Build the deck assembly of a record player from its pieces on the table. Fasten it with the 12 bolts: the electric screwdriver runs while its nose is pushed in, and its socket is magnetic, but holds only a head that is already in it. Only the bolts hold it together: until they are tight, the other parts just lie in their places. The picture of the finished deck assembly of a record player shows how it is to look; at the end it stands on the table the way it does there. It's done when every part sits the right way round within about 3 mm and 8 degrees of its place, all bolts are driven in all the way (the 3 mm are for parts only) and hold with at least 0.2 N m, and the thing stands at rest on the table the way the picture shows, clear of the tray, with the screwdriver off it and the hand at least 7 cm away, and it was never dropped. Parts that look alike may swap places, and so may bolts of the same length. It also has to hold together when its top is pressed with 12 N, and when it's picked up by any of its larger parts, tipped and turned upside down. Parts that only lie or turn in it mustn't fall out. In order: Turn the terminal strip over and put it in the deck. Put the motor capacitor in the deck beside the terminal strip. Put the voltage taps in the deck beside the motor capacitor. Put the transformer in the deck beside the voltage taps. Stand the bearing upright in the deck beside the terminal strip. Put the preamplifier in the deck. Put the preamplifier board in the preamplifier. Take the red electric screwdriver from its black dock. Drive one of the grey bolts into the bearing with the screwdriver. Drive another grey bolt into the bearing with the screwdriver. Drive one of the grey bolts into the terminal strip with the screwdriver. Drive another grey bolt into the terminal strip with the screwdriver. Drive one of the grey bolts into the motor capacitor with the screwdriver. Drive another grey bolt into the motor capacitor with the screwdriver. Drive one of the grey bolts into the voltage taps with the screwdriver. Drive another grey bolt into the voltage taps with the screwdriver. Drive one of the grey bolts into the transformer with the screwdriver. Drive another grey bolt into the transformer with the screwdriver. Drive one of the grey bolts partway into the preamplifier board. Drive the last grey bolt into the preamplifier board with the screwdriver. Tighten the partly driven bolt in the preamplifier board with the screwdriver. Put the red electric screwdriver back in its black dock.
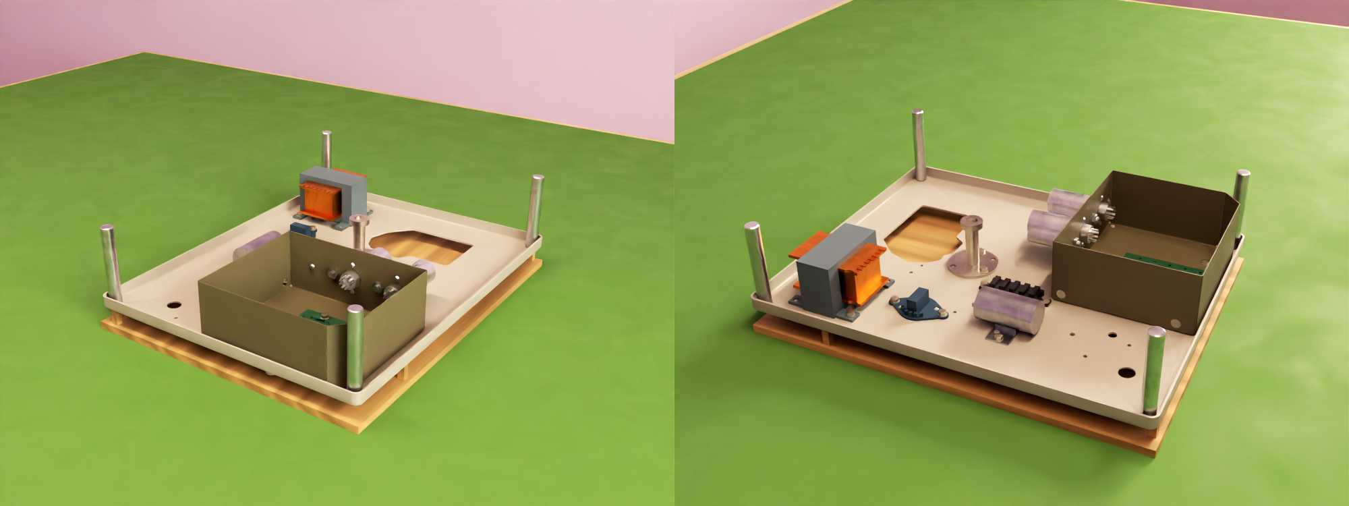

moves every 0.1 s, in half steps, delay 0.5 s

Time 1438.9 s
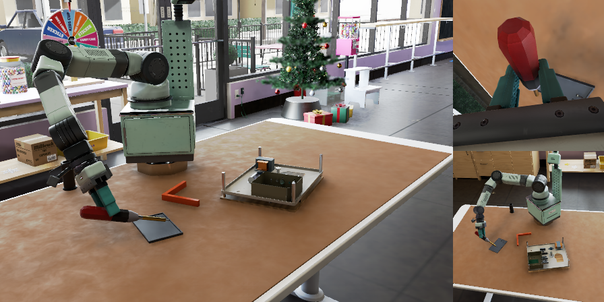C517 R426622509545586475447548570031e369533589

R585470546525524513500
R587472551525524515500
R588470556524524517500
R589468560524524517500e586468497
R586468563522524517500
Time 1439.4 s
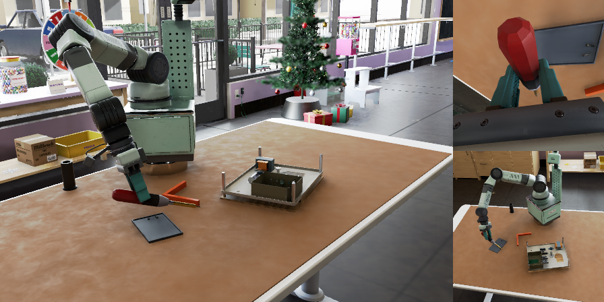C517 R445614518531595491460522589031e388515581

R579468566520524518500
R579468568520524518500
R578468569520524518500
R576470571520522518500
R576470577517522519500
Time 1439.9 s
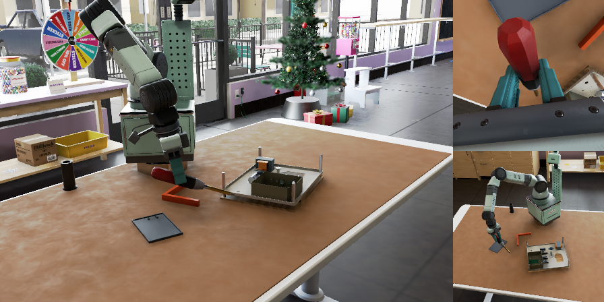C517 R468607532517598506480497598031e412504578

R574470579517522521500
R569470581517522521500
R567470581515522521500
R566470583514522523500
R565472589514522523500
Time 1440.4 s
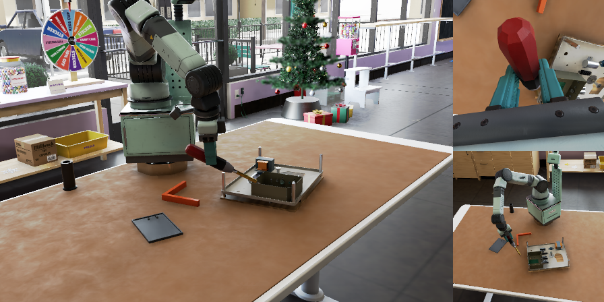C517 R489600550503598521503478598031e432498581

R559474587514520525500e558508516
R560474589514520525500
R556476590513522527500
R555476592513522527500
R554478596511520528500
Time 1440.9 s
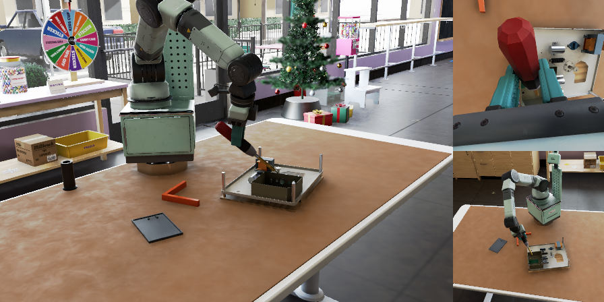C517 R507592571489593535528469591031e451496586

R552480597511520528500
R549484599510520530500
R547488594510520532500
R543492591510520532500
R541496590509518534500
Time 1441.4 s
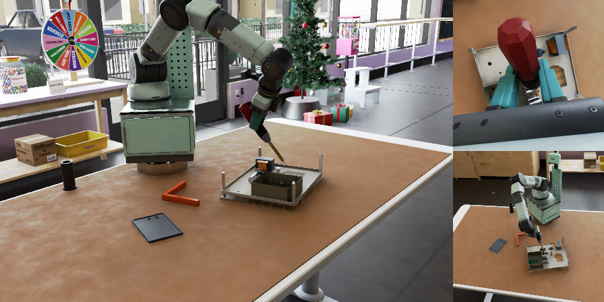C517 R522586595477584549552469579031e467498591

R536504579507516533500
R532512571507516533500
R528522556508516531500
R522530539507514529500
R505536518503508518500
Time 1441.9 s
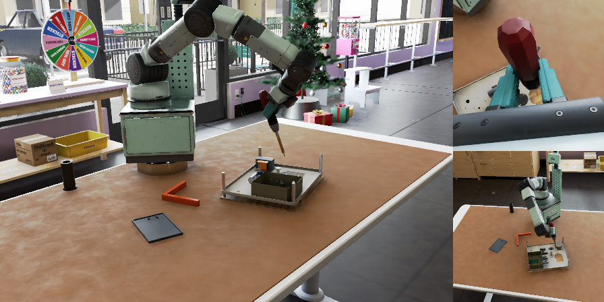C517 R534583620464571561573480565031e483504599

R490540506
R484538498
R486532498500500500500
R490518497
hold
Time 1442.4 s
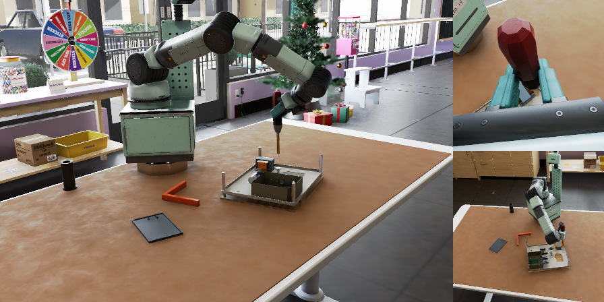C517 R542589634455556570584499555031e496517605

hold
R502498501
hold
hold
hold
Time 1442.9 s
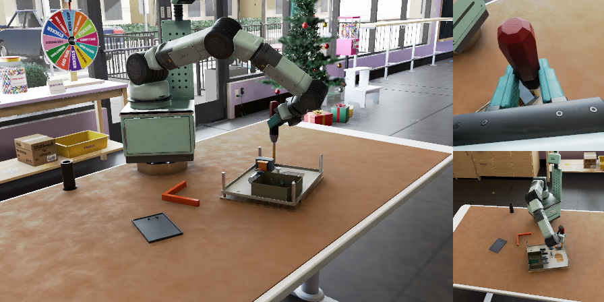C517 R538597634455555570584500554031e497521604

hold
hold
hold
hold
hold
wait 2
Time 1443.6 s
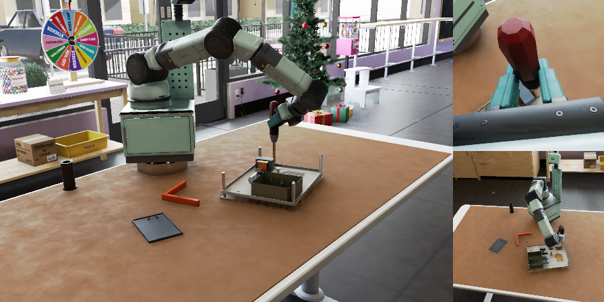C517 R539597634455555570584499554031e497521604

hold
hold
hold
hold
hold
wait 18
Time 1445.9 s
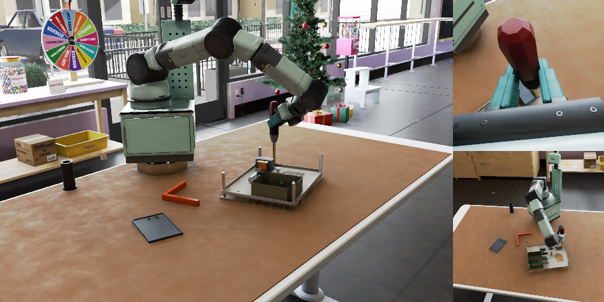C517 R539597634455555570584499554031e497521604

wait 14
R498500499
R496504499
R498506499
R500508500
R500510500
R498510499
R500506500
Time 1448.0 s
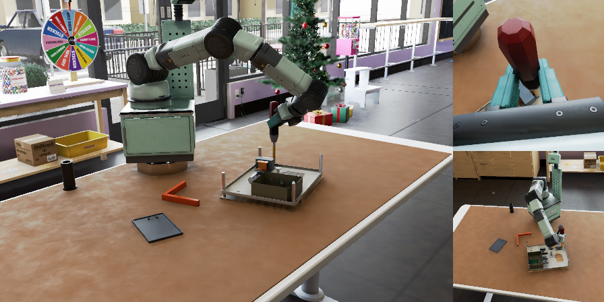C517 R538597634455555570584499554031e497521604

R500502500501500502500
hold
hold
hold
hold
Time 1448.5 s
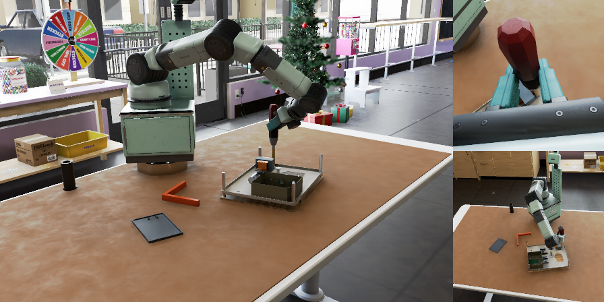C517 R538599634455555570584499554031e497522603

hold
hold
hold
hold
hold
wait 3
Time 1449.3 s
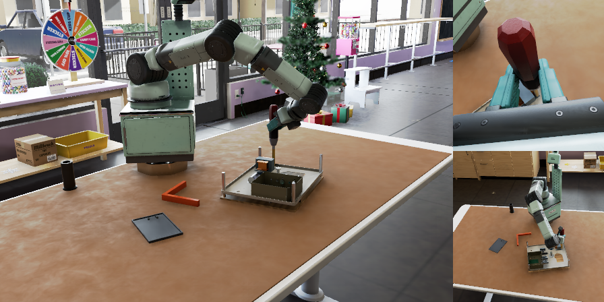C517 R538600634455555570584500554031e497523603

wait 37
R499502502
R498506501
R498508501
R498512501
hold
R498508501
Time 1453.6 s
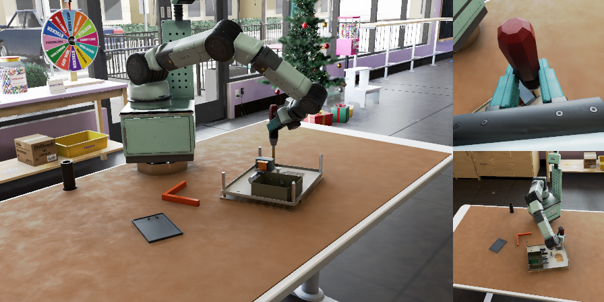C517 R538600634455555570584500554031e497523603

hold
hold
hold
R498508501
hold
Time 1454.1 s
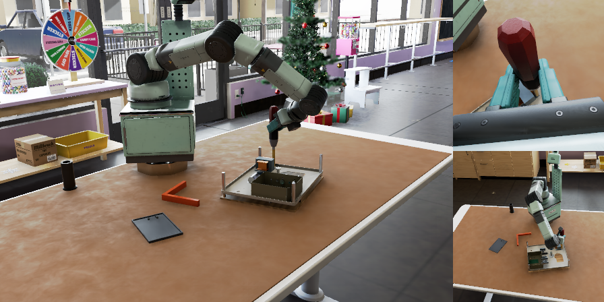C517 R538601634455555570584499554031e497523603

hold
hold
hold
hold
hold
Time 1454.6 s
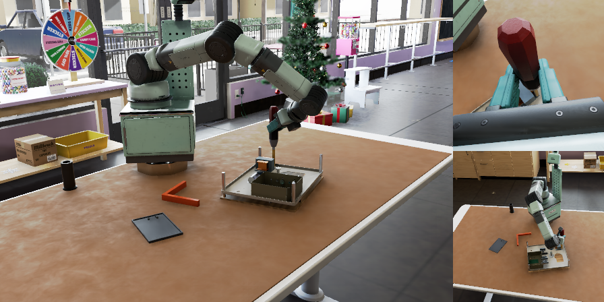C517 R538601634455555570584499554031e497524603

hold
hold
R498508501
hold
hold
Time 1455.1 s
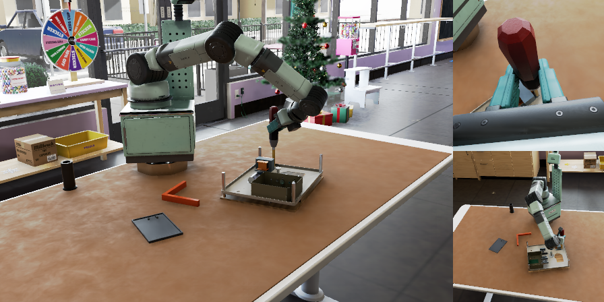C517 R538601634455555570584499554031e497524603

hold
hold
hold
hold
hold
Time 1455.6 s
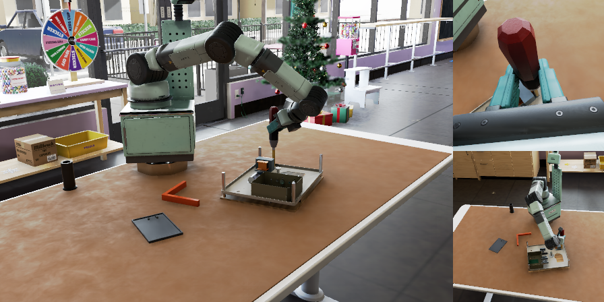C517 R538601634455555570584499554031e497524603

hold
hold
hold
R498508501
hold
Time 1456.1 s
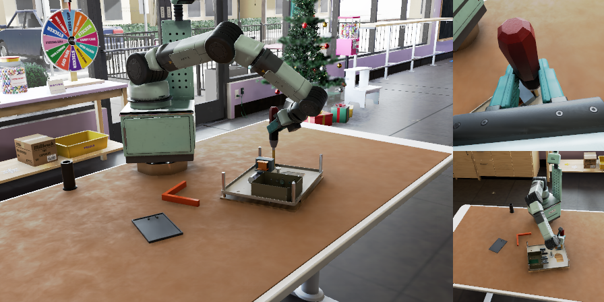C517 R538601634455555570584499554031e497524603

hold
hold
hold
hold
hold
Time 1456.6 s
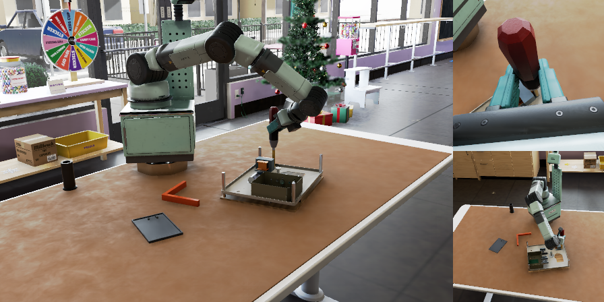C517 R538601634455555570584499554031e497524603

hold
hold
hold
R498508501
hold
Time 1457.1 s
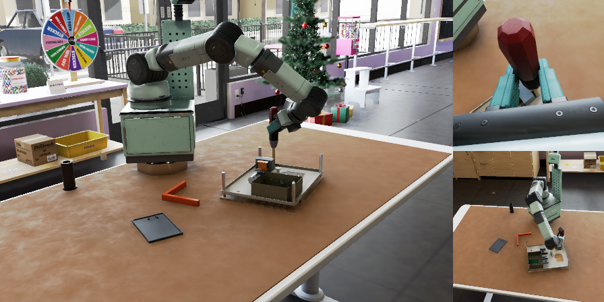C517 R538602634455555570584499554031e497524603

hold
hold
hold
hold
R498508501
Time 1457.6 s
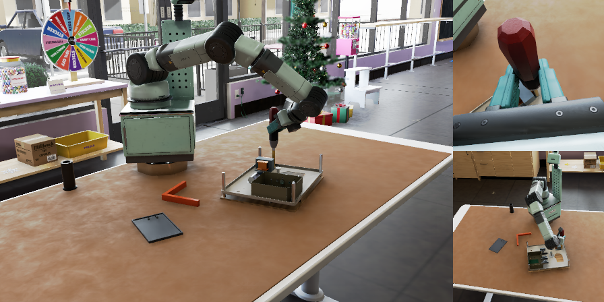C517 R538602634455555570584499554031e498524603

hold
hold
hold
hold
hold
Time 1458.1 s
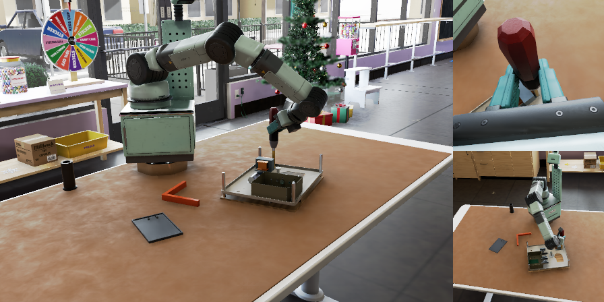C517 R538602634455555570584499554031e498524603

hold
hold
hold
hold
hold
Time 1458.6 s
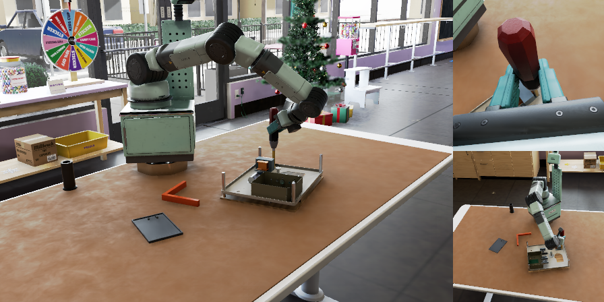C517 R538602634455555570584499554031e498525603

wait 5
R498504501
R498494501
R498482501
R498462499
R500444500
R501442498
R500454500
R500472500
hold
hold
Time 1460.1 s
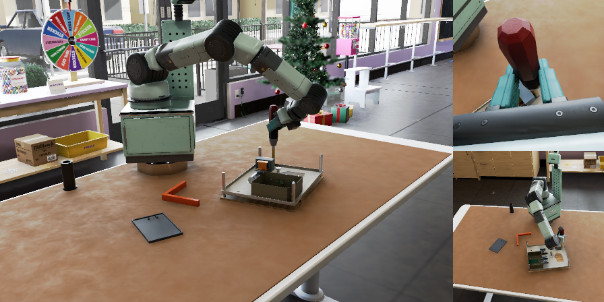C517 R538599634455555570584499554031e497522603

hold
hold
hold
hold
hold
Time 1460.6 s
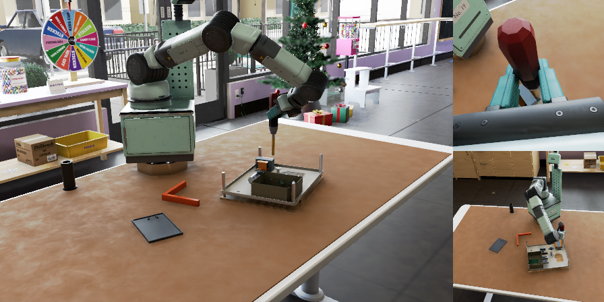C517 R538589634455555570584500554031e495516604

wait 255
R497488495498504499500e488488492
R492470492494510498500
R483458472492516498500
R470458450490522497500
R459466431488524497500
R455474423490524497500
R452480418492524498500
R448486417492526500500
R445490420492524498500
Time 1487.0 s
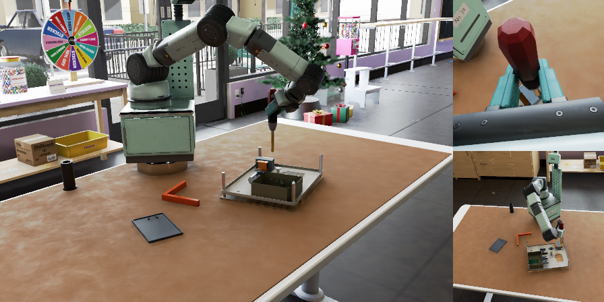C517 R536584632460558571587501549031e490510603

R441494419494524498500
R436496416496524499500
R436496422497524497500
R433498421497524497500
R430498423499524498500
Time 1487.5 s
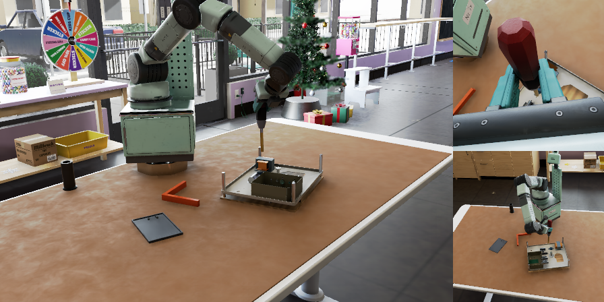C517 R524578613478565573596502528031e474497597

R428502424500524500500
R425502425501524498500
R426504430501524498500
R424506429501524498500
R421506432502522499500e439516475
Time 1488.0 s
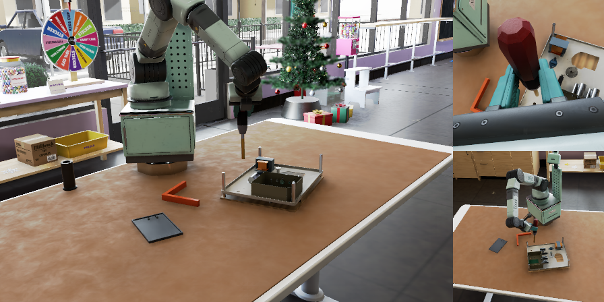C517 R508577592495568573600500506031e458492591

R419506434505522497500
R420510438505522497500
R417512442505522497500
R416516445507524498500
R414518445507524498500
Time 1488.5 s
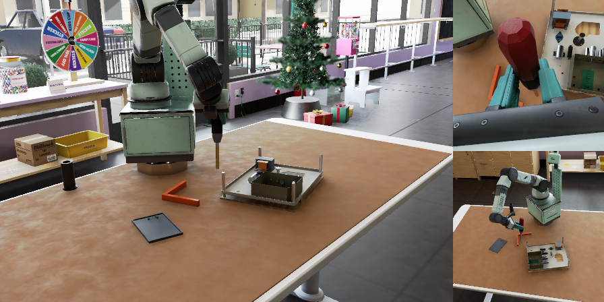C517 R489579573512568572599499484031e443492586

R417522448509522498500
R415524447509522496500
R420530453509522496500
R425536456511522497500
R441540467511520497500
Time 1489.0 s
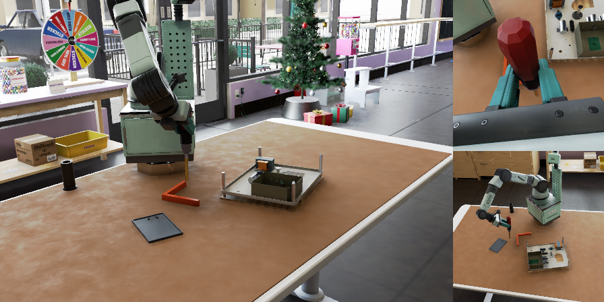C517 R467582557529565571593498464031e428499580

R468538481507514498500
R486528490504508499500
hold
hold
R500498500
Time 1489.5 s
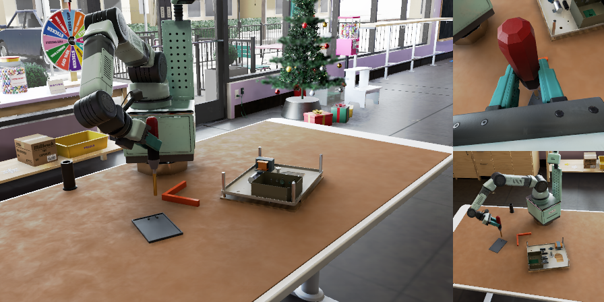C517 R445589545545558568584499446031e414513574

hold
R500498500501500498500
hold
hold
hold
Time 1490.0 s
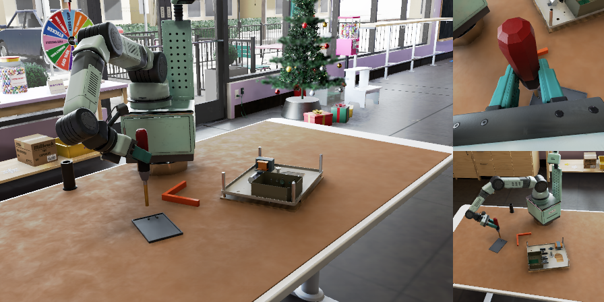C517 R441595542550555567580501440031e411520572

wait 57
R500506500
R501516498
R501526498
R500530500
R500528500
R500522500
R500516500
R500512500
